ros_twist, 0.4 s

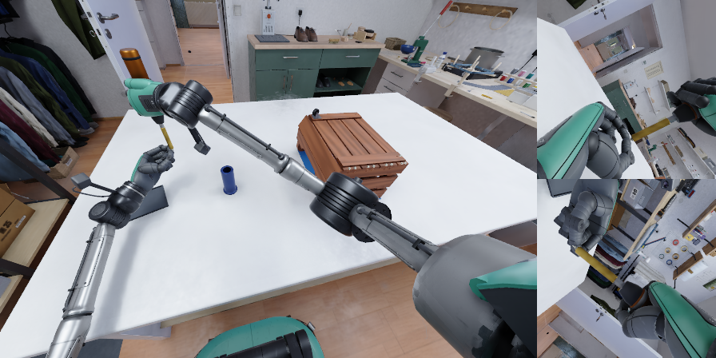R 683 136 1038, 99 1 -12, -2 99 -15, 0, tips 34 65 102, 20 39 66, 5 37 66, -10 34 62, -22 32 59. L 622 133 906, 26 -93 25, -96 -26 4, 0, tips 17 -40 106, 19 -52 108, 6 -45 63, -10 -43 56, -22 -42 51. Base. Head -14 37. Camera 162 -20 1244, 65 -19 -74, -23 -97 4

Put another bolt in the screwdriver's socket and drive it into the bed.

right_twist: {linear: {x: 0.000, y: 0.000, z: 0.000}, angular: {x: 0.00, y: -0.01, z: 0.00}}
right_gripper: {position: 0.000}
right_thumb: {thumb_x: 0.000, thumb_y: 0.000, thumb_z: 0.000}
right_index: {index_x: 0.000, index_y: 0.000, index_z: 0.000}
right_middle: {middle_x: 0.000, middle_y: 0.000, middle_z: 0.000}
right_ring: {ring_x: 0.000, ring_y: 0.000, ring_z: 0.000}
right_little: {little_x: 0.000, little_y: 0.000, little_z: 0.000}
left_twist: {linear: {x: 0.001, y: -0.002, z: 0.000}, angular: {x: 0.00, y: 0.00, z: 0.00}}
left_gripper: {position: 0.000}
left_thumb: {thumb_x: 0.000, thumb_y: 0.000, thumb_z: 0.000}
left_index: {index_x: 0.000, index_y: 0.002, index_z: 0.000}
left_middle: {middle_x: 0.000, middle_y: 0.000, middle_z: 0.000}
left_ring: {ring_x: 0.000, ring_y: 0.000, ring_z: 0.000}
left_little: {little_x: 0.000, little_y: 0.000, little_z: 0.000}
cmd_vel: {linear: {x: 0.000, y: 0.000}, angular: {z: 0.000}}
head: {pan: 0.00, tilt: 0.00}
